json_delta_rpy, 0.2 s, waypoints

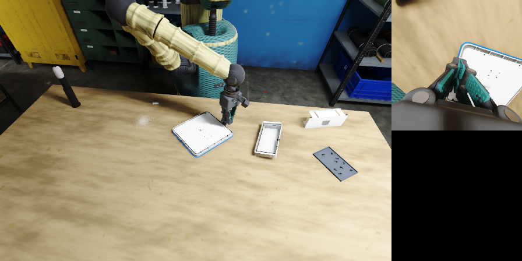R 574 -121 64, 0 0 -100, 31 -95 0, 1. Base. Camera 1205 -485 750, -65 21 -73, 32 95 -1

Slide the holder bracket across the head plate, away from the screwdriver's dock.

{"arm": {"grip": 0.00}}
